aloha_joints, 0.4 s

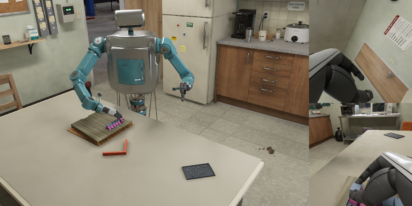R joints 56 24 -70 67 115 -60 -30, 431 -20 75, -59 37 -72, 49 87 4, 5, tips 16 32 125, 15 61 125, 6 45 66. L joints -15 30 20 121 32 -6 3, 488 400 261, 88 0 -47, -47 0 -88, 14, tips 15 -26 124, 15 -68 125, 6 -44 74. Torso joints 321. Base. Camera 1914 483 899, -89 -16 -43, -16 99 -3
[-0.261, 0.527, 0.347, 2.116, 0.565, -0.109, 0.054, 0.15, 0.015, -0.026, 0.124, 0.015, -0.068, 0.125, 0.006, -0.044, 0.074, 0.973, 0.427, -1.225, 1.163, 2.008, -1.041, -0.530, 0.06, 0.016, 0.032, 0.125, 0.015, 0.061, 0.125, 0.006, 0.045, 0.066, 0.321, 0.000, 0.000, 0.000]

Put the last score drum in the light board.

[-0.261, 0.527, 0.347, 2.115, 0.565, -0.109, 0.054, 0.15, 0.015, -0.027, 0.124, 0.015, -0.068, 0.125, 0.006, -0.044, 0.074, 0.966, 0.415, -1.221, 1.136, 2.009, -1.044, -0.552, 0.00, 0.016, 0.038, 0.123, 0.017, 0.055, 0.124, 0.006, 0.045, 0.066, 0.321, 0.000, 0.000, 0.000]
